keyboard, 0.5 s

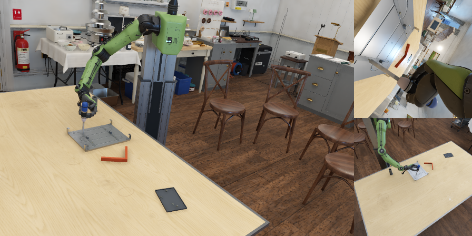R -404 751 1585, -18 16 -97, 98 11 -16, 26, tips 16 29 123, 23 70 125, 6 69 124, -10 43 56. Base. Camera 1657, 6 40 91, 99 -15 0

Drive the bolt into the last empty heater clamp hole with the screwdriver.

> a3 w6 k2 q1 l1 x15 thumb -1 0 -1
